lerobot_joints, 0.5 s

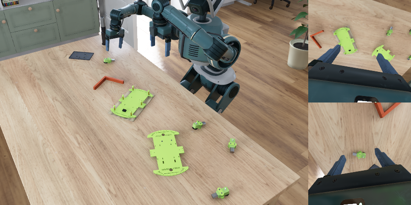R joints 110 82 -97 117 -89 94 -64, 393 -386 137, 15 -4 -99, 98 15 15, 88. L joints 123 30 -80 88 -59 115 -112, 397 125 353, 0 0 -100, 0 100 0, 110. Torso joints 253. Base. Camera 1120 1169 1017, -44 -66 -61, -83 55 0
{"right_j1.pos": 109.8, "right_j2.pos": 82.0, "right_j3.pos": -97.0, "right_j4.pos": 117.0, "right_j5.pos": -88.7, "right_j6.pos": 94.0, "right_j7.pos": -63.9, "right_grip.pos": 80, "left_j1.pos": 123.0, "left_j2.pos": 29.9, "left_j3.pos": -79.9, "left_j4.pos": 88.3, "left_j5.pos": -59.4, "left_j6.pos": 115.3, "left_j7.pos": -111.9, "left_grip.pos": 100, "t1.pos": 253.5, "forward.pos": 0.0, "left.pos": 0.0, "turn_left.pos": 0.0}

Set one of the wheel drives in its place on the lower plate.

{"right_j1.pos": 102.1, "right_j2.pos": 89.3, "right_j3.pos": -100.6, "right_j4.pos": 113.4, "right_j5.pos": -97.0, "right_j6.pos": 82.1, "right_j7.pos": -50.8, "right_grip.pos": 80, "left_j1.pos": 123.0, "left_j2.pos": 30.0, "left_j3.pos": -79.9, "left_j4.pos": 88.3, "left_j5.pos": -59.4, "left_j6.pos": 115.3, "left_j7.pos": -111.9, "left_grip.pos": 100, "t1.pos": 253.5, "forward.pos": -0.2, "left.pos": 0.0, "turn_left.pos": 0.0}
